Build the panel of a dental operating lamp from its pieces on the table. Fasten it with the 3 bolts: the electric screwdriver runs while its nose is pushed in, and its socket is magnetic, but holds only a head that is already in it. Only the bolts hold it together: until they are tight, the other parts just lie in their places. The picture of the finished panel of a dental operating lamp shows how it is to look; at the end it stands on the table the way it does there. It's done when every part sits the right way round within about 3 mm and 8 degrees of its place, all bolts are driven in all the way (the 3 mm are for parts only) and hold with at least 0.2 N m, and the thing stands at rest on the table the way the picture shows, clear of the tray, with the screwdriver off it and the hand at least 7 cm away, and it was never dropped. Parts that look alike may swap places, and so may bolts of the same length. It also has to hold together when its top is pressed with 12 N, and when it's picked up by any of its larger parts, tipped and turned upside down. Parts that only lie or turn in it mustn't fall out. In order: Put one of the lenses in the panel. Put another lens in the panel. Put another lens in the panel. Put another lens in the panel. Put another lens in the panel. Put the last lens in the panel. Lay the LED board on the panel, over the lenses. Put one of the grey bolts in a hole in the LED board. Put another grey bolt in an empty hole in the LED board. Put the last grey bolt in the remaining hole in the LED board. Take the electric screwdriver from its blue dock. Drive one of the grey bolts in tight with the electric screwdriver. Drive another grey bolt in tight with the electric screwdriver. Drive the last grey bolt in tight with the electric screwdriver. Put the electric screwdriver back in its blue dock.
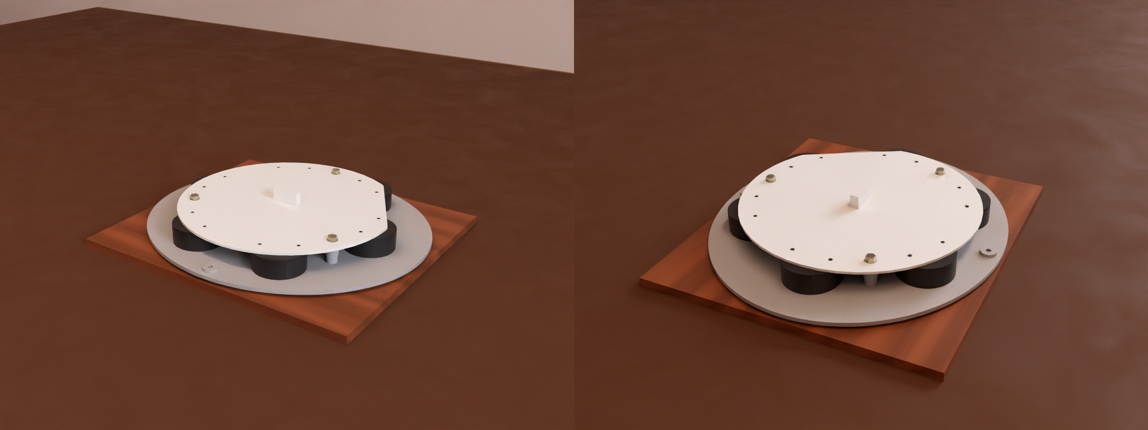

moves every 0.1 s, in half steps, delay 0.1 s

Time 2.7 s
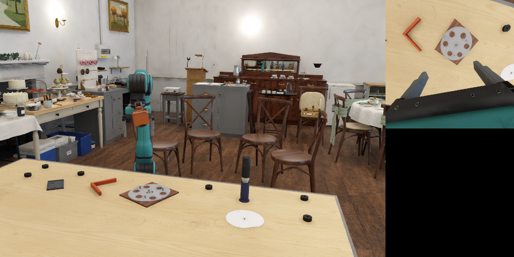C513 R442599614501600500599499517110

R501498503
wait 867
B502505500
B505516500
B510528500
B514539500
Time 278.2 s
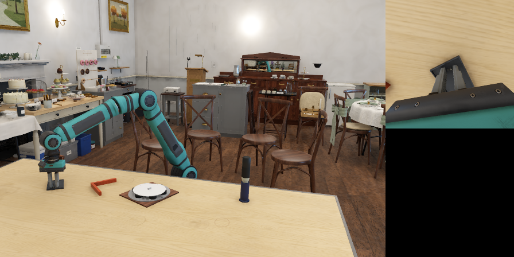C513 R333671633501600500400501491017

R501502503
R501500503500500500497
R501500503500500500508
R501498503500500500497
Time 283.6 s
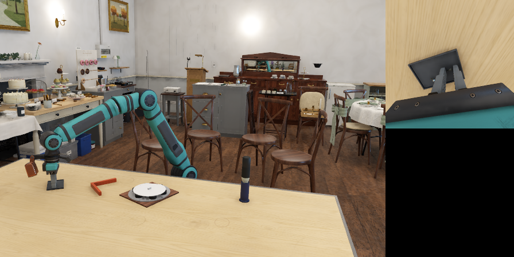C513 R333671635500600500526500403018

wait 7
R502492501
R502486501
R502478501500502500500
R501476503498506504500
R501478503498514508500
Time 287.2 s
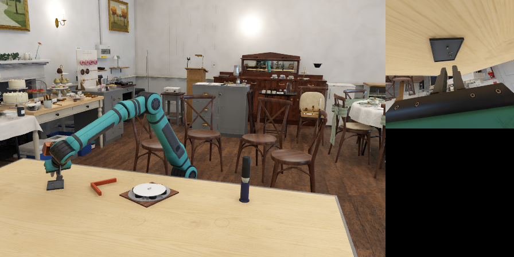C513 R333655636459566562417500444017

R496488498511518506500
R496490498507510504500
hold
R499494502502502501500
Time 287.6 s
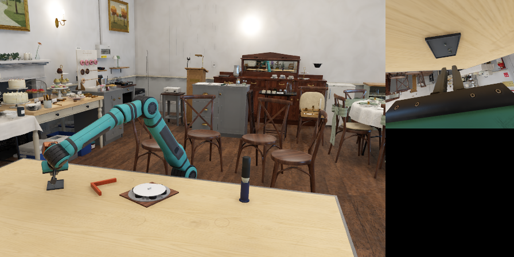C513 R333654636463561570412500453013

hold
hold
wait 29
R502500501
R502506501
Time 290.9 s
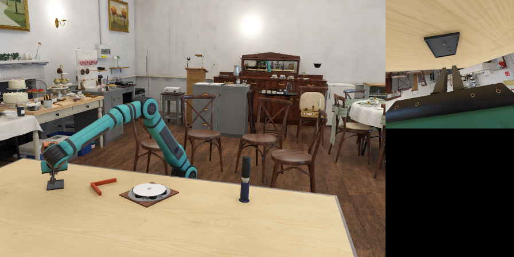C513 R332654636463561571411500454013

R502518501500502500500
R502532501500504500500
R501546503
R501554503500504500500
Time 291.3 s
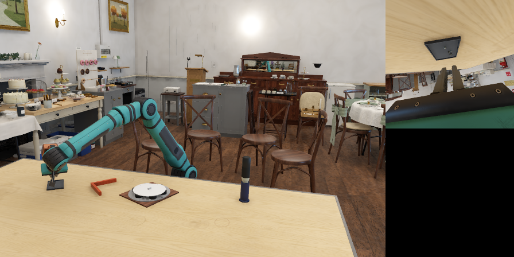C513 R332657636464561571411501455013

R504550502500504500500
R504538502
R504524502
hold
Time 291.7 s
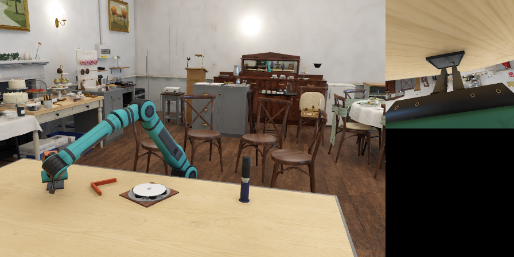C513 R333665636466560572410501456013

hold
hold
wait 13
R501500503
R501504503
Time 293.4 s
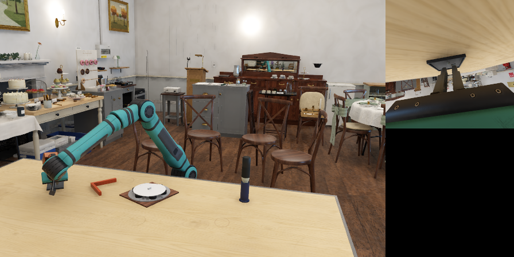C513 R333667636466560572410501456013

R501508503
R499508502
R502508501
R502506501
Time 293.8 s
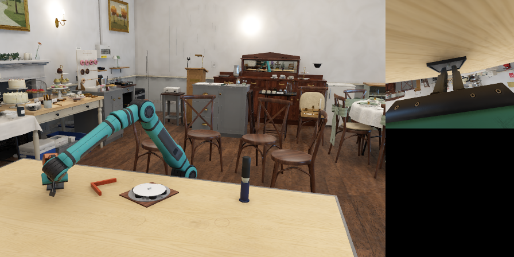C513 R333668636466560572410501456013

R502504501
R501502503
R501500503500502500487
hold
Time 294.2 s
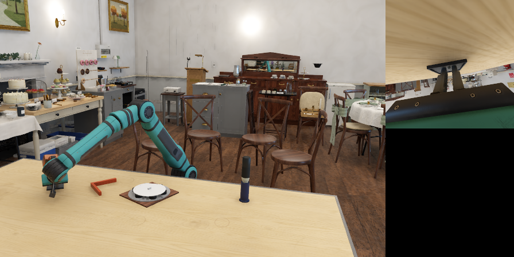C513 R333669636466560572410501457013

hold
hold
hold
hold
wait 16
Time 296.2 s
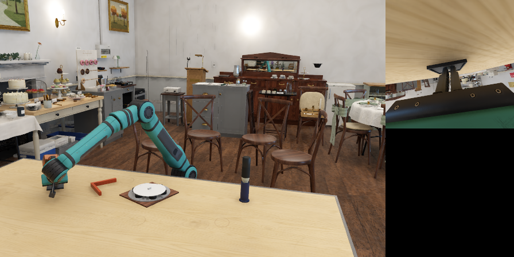C513 R333669636466560572410501457006

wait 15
R502490501
R502476501
R512454499498500499500
R528438499496498498500
R558434497493498496500
